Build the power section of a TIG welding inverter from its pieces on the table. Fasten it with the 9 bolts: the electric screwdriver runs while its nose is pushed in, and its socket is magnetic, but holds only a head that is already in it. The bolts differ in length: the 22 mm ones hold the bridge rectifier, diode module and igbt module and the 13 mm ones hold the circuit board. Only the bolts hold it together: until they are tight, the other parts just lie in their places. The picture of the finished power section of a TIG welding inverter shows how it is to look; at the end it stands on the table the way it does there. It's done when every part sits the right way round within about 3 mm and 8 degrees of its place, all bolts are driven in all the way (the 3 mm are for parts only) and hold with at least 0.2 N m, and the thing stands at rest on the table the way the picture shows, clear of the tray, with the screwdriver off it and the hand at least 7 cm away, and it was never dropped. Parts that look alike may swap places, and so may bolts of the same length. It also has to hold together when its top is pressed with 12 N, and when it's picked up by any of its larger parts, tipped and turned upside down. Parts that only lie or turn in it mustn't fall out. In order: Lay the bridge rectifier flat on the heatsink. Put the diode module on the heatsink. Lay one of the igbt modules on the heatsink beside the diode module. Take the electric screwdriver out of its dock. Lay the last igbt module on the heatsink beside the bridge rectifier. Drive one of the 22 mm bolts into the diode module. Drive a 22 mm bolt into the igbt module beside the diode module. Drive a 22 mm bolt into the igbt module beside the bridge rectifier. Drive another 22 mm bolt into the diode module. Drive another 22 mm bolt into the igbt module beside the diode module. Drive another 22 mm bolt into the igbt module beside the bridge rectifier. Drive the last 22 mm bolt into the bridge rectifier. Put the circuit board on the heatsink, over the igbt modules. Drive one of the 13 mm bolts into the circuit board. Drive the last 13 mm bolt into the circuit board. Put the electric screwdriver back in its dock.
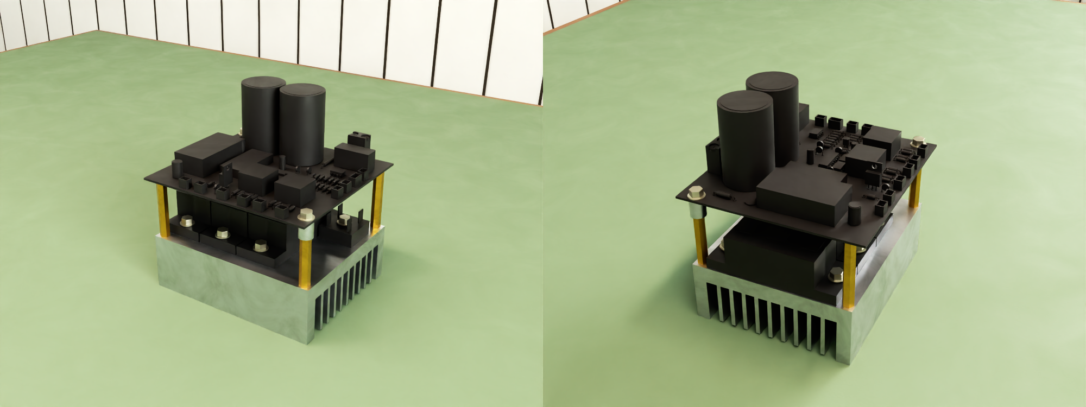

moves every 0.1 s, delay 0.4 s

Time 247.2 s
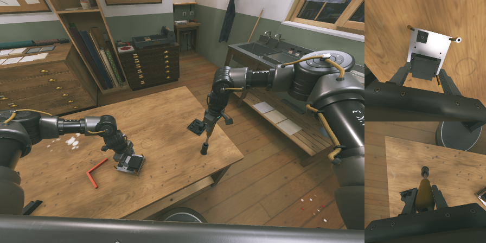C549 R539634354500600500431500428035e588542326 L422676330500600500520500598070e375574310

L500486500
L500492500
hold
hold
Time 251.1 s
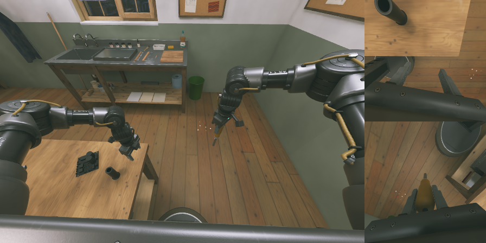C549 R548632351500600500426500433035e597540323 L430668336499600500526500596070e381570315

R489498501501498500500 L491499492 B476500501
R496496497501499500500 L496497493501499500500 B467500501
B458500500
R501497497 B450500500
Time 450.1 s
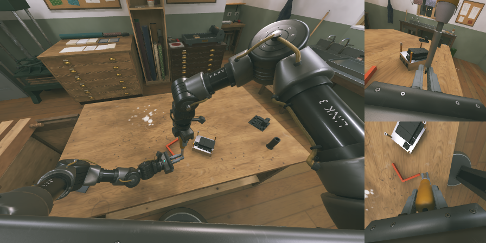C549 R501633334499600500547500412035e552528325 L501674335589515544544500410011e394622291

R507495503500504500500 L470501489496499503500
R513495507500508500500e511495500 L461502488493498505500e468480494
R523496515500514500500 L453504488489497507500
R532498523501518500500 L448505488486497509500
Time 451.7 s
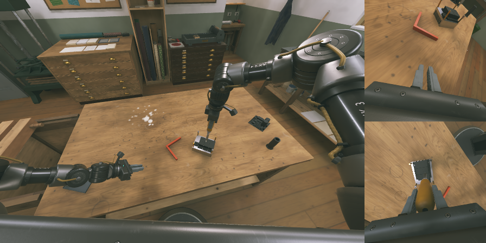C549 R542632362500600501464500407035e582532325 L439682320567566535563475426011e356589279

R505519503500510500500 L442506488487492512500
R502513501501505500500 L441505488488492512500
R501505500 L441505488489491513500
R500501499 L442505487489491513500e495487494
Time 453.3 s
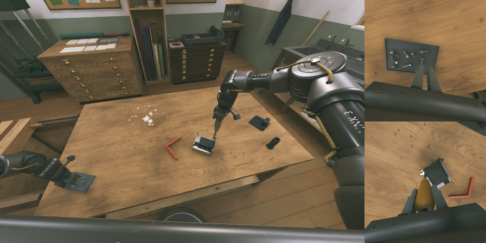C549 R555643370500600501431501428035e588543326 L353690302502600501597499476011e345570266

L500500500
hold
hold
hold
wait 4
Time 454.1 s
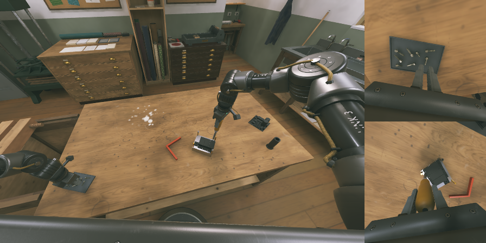C549 R555643370500600501431501428035e588543326 L351691302500600500597500477011e345570266

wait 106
R500499499
R500500498 L500501500
R500502498 L500503500
R500503498 L500505500
R500503498 L500506500
R501502499 L500506500
R501502499 L500506500
R501502500 L500506500e503502507
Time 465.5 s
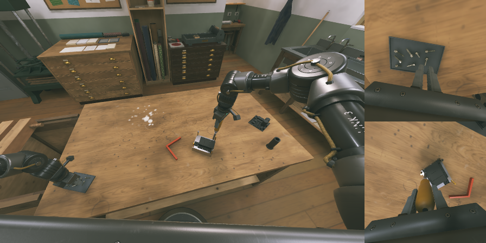C549 R555644370500600501431501428035e588543326 L351691302500600501597500477011e346570267

R500504499 L500506500
R500505500 L500506500
R500505499 L500507499
R499503499 L501506500
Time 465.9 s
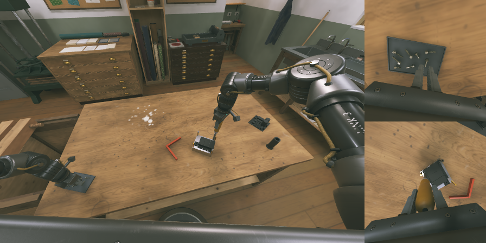C549 R555645369500600501431501428035e588545326 L351694302500600500597500477011e346572268

R499502499 L500506500
L500505500
L500505500
L500506501
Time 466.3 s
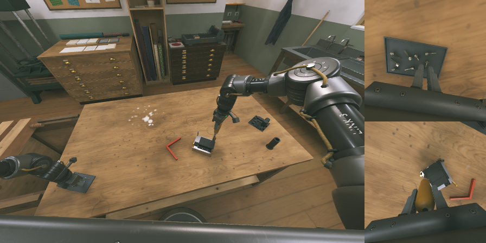C549 R555648369500600501431501428035e588546326 L351697302500600500597500477011e347574270

L500506501
L500505500
L500503499
hold
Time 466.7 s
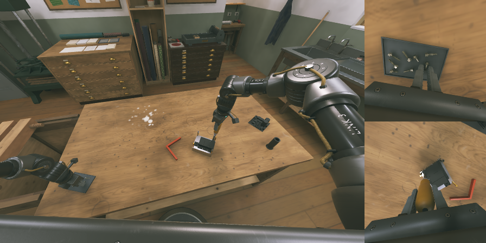C549 R555649369500600501431501428035e588547327 L351699303500600500597500477011e348575271

hold
L500500499
hold
hold
hold
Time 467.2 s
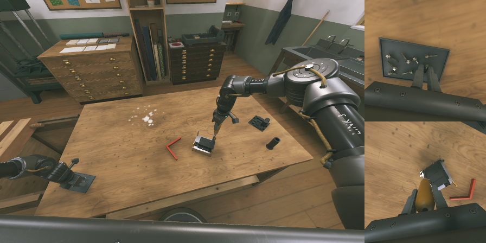C549 R555649369500600501431501428035e588547327 L351701303500600501597500477011e349577272

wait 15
R500500500
R500502500 L500501499
R500504500
R500504500 L500502499500500500489
R499505500
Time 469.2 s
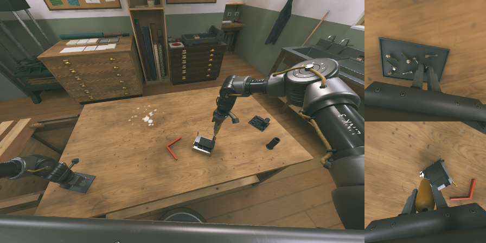C549 R555649369500600501431501428035e588547327 L351701303500600500597500477011e349577272

hold
hold
R499503499499500501500
hold
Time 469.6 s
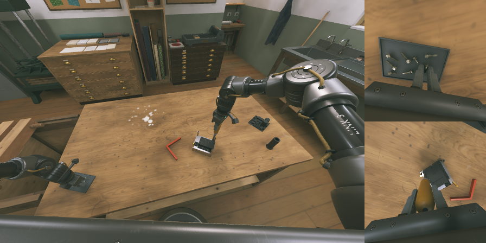C549 R555649370500600502431501428035e587548327 L351701303500600501597500477011e349577272

R500503499
hold
R500504499 L499500500
R500504500 L500496500
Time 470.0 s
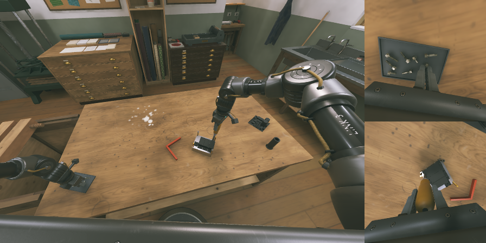C549 R554650370500600501431501428035e587548327 L351701303500600501597500477004e349577272

L500489501
R499503500 L500480501
L507475502500501499500
L518475504502503496500
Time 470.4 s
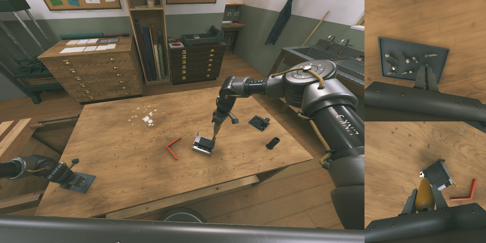C549 R555650370500600501431501428035e587548327 L351701303500600501597500477004e349577272

R499504499500500501500 L533480509505506493500
L545490512507508490500
L555496514508509487500
L559496514508509486500
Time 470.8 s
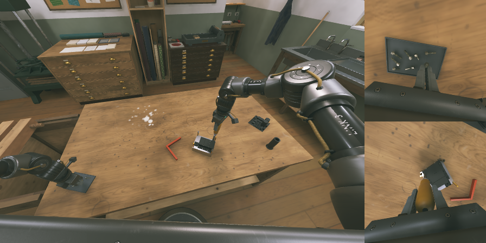C549 R555650370501600501431501428035e587548327 L352694303500600501597500477004e347572269

R500504500 L560495514509509486500
L560495514509510487500
R500504499 L560495513510510487500e505508510
L560495511510510486500
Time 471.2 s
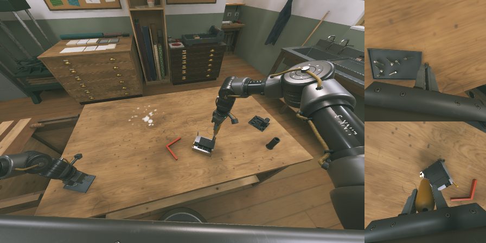C549 R555650370501600501431501428035e587549327 L368689307513599508594491467004e346570267

R500504500 L558494511510509487500
L557494512511508488500
R499504500 L556494513512507488500
R499505500 L557494513513507488500
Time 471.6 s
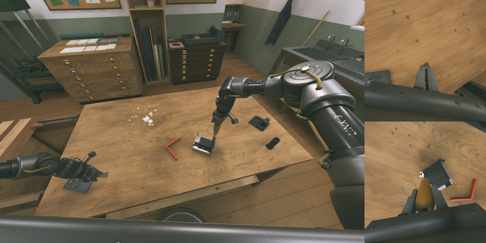C549 R555650370500600501431501428035e587549327 L392687312532593517586479453004e347573269

L557494512513507488500e512521514
R500504500 L558493512513508489500
L560493512513508489500
R500504500 L562493512513507488500
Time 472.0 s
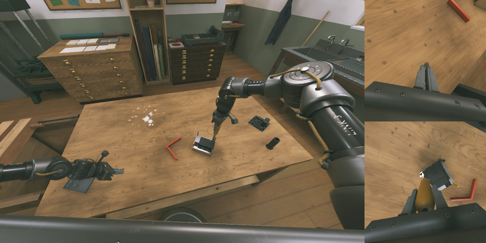C549 R555651370500600501431501428035e587549327 L415685317549583525576474440004e350579273

R500505499 L562493513513506488500
L560494514514506489500
L559494514515505490500e530532516
R499504500 L556495513515504490500
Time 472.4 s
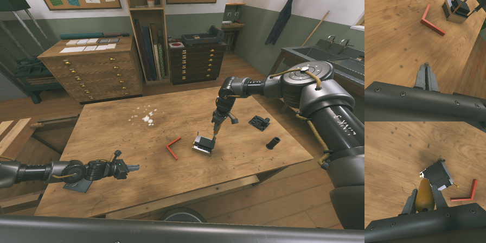C549 R555651370500600501431501428035e587549327 L438682321564570533564475428004e355587279

L556493512515503490500
L557491511515503490500
R500504499 L556490511515504490500
L554492511515504490500
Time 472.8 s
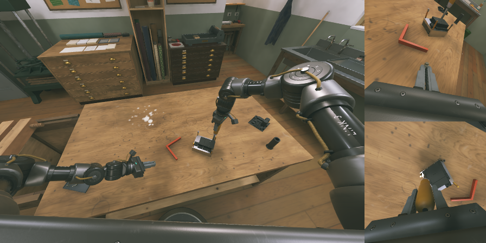C549 R555651370500600501431501428035e587549327 L462680327576552538554480418004e366600285

L547493510514503491500e539526507
L539494507511502492500
L526496505508501495500
L512499502
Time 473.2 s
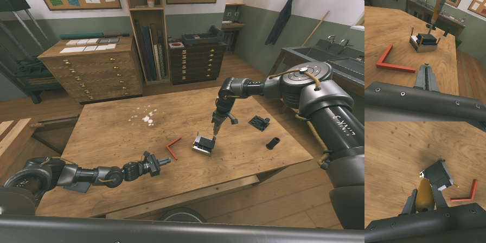C549 R555651370501600501431501427034e587549327 L485677331585532543548490413004e380613289

hold
L499500500
L500500500
hold
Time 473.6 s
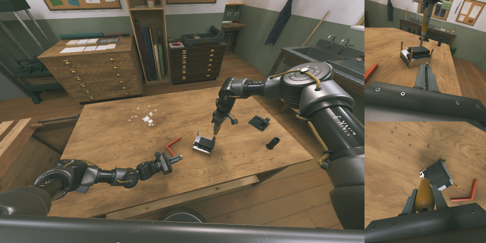C549 R555651370500600501431501428034e587549327 L500674334589516543544500410004e393622291

hold
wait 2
R500502499
R500501499
R499499499
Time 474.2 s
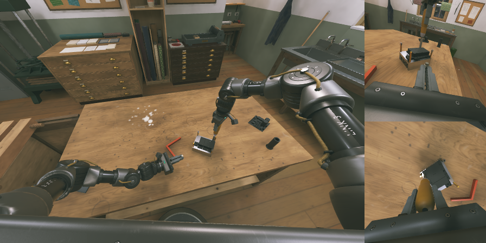C549 R555651370500600501431501428034e587549327 L501674334589515544544500410004e394622291

R499499499
hold
hold
hold
hold
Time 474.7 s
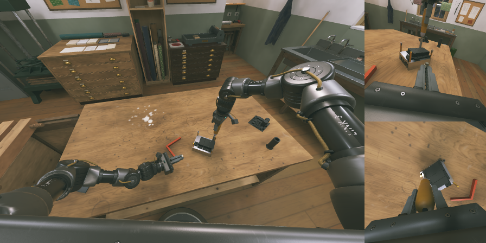C549 R555651370500600501431501428034e587549327 L501674334589515544544500410004e394622291

hold
hold
hold
hold
hold
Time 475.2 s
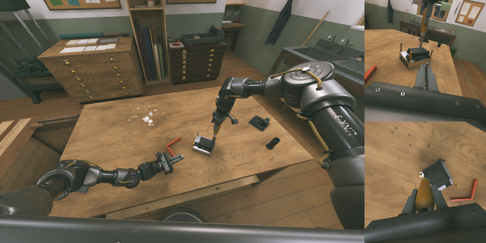C549 R555651370500600501431501428034e587549327 L501674334589515544544500410004e393622291

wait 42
R500499500
R500498500
R500496499
R500494499
R500492499
R500492499
R499494500
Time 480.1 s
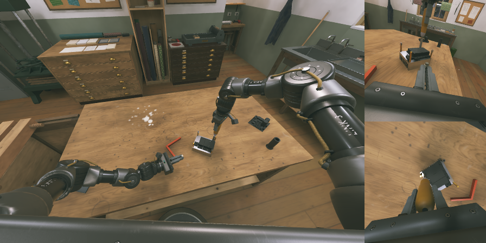C549 R555651370500600501431501428034e587549327 L501674334589515544544500410004e393622291

R499495500
R497494499
R493488495
R486481489
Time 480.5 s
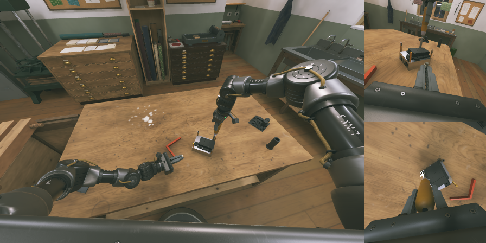C549 R555649369500600501431500428034e588548327 L501674334589515544544500410004e393622291

R478476483
R469473479e491480500
R463473477
R459475476
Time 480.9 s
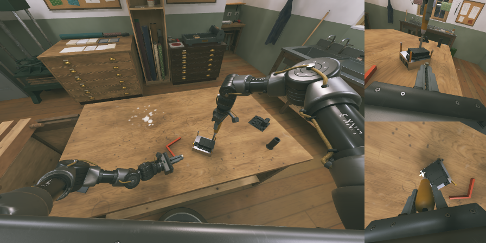C549 R553646369500600502431501428034e588546326 L501674334589516544544500410004e393622290

R459478475499500500500
R459480475
R457482474e474487500
R457483472
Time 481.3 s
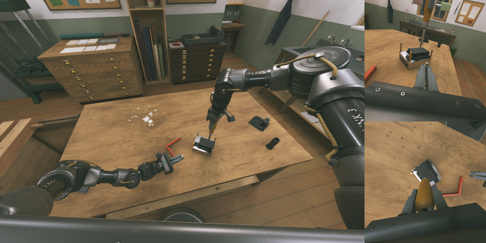C549 R542638362500600501431501428034e585540326 L501675334589515544544500410004e394622291

R456485471
R456489472
R459494472
R463498474
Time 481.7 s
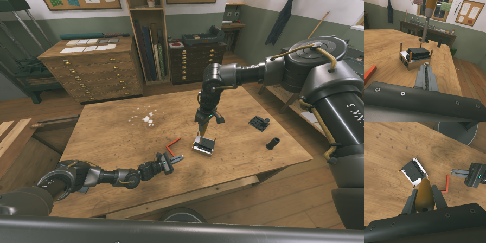C549 R526629352500600501431500428034e576534327 L501675334589515544544500410004e394622291

R470500478e474499499
R480500485
R489499492
R495499496
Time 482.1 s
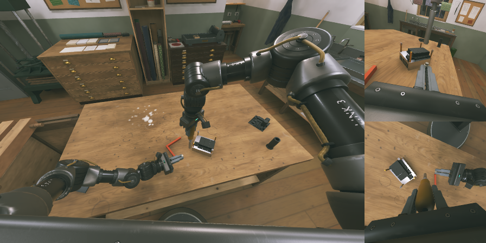C549 R509624341500600501431500428034e564532327 L501674334589515544544500410004e393622291

hold
hold
hold
hold
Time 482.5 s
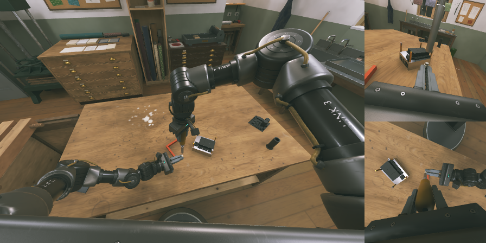C549 R500625335500600501431500428034e556532327 L501674334589515544544500410004e394622291

hold
hold
hold
hold
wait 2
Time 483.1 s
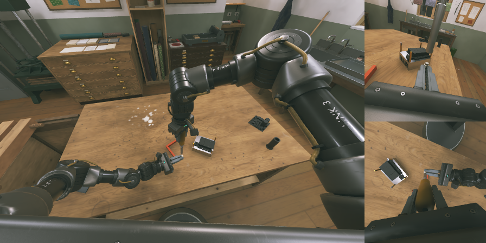C549 R499625334499600500431500428034e556532327 L501674334589515544544500410004e394622291

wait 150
R501501500
R501506499
R502510499
R502512499
R502510500
R501508500
R500506500
R500504499
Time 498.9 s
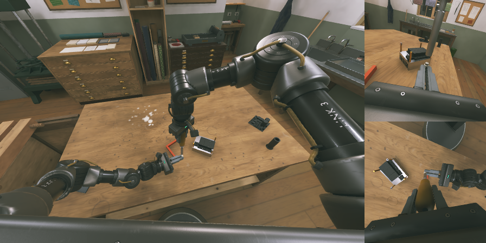C549 R500628334499600500431500428034e556534327 L501674334589515544544500410004e394622291

R500503499500497500500 L500499500
R500501499500491500500
R501501499500483500500
R501501499500477500500
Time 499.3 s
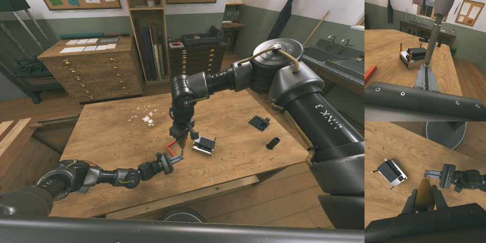C549 R500631334499600500431500428034e556537328 L501674334589515544544500410004e394622291

R500501499500474500500e497493498
R500500499500473500500 L500498500
R500500499500472499500
R500500499500472499500
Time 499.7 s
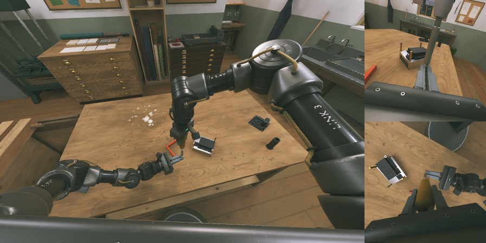C549 R500632334499600500439500420034e556537328 L501675334589516544544500410004e394622291

R501501499500473500500
R501501498500473500500
R501501498500473500500e495493498
R500501499501473500500
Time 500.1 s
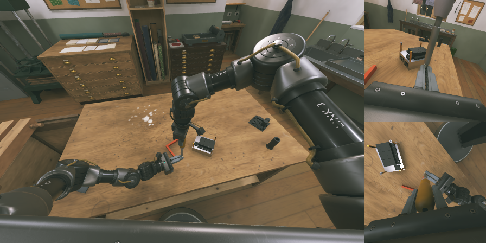C549 R500632334499600500472500404034e555534327 L501674334589516544544500410004e393622291

R500500499500473500500
R500501499500475500500
R500501499500479500500
R500502499500487500500
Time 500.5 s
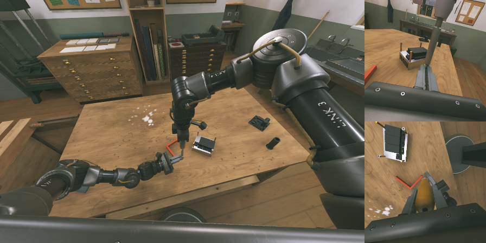C549 R500632333499600500510500400034e554532326 L501674334589516544544500410004e393622291

hold
R499501499500499500500
R500500499
hold
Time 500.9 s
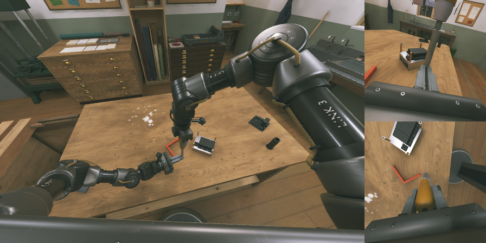C549 R500633333499600500543501409034e553530326 L501674334589515544544500410004e394622291

hold
hold
hold
hold
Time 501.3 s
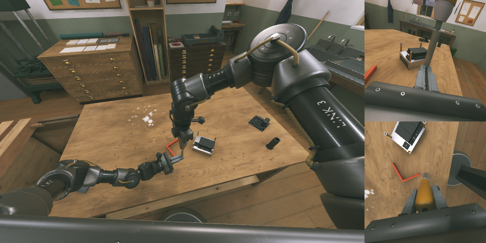C549 R500633333499600500547501412034e553530326 L501674334589516544544500410004e394622291

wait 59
L500500500500500500515
L500500500500500500507
hold
hold
L500500499
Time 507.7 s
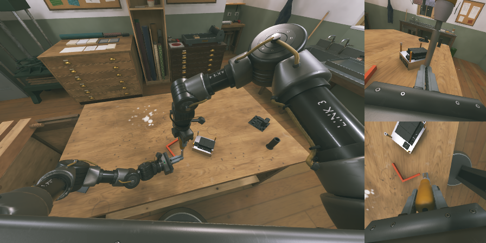C549 R500633333499600500547501412034e553530326 L501674334589516544544500410004e394622291

L498500498
L494500497
R500497500 L488500495
R501496502 L482500493499501501500
